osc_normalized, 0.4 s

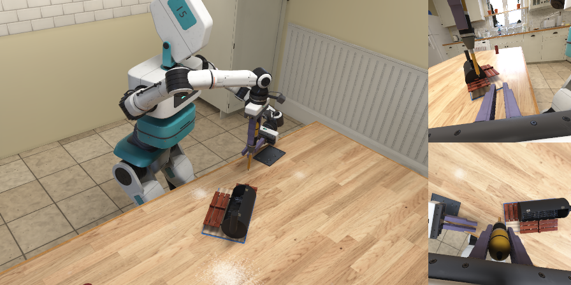R 492 -72 259, 0 0 -100, 0 -100 0, 36. L 437 29 108, -14 -96 -25, -99 14 0, 17. Base. Camera 935 -1310 1094, -37 75 -55, 88 48 6

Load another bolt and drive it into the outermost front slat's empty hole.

[0.188, -0.159, -0.220, 0.000, 0.000, 0.000, 0.59, 0.037, 0.124, -0.044, 0.345, -0.084, -0.259, 0.74, 0.000, 0.000, 0.000]
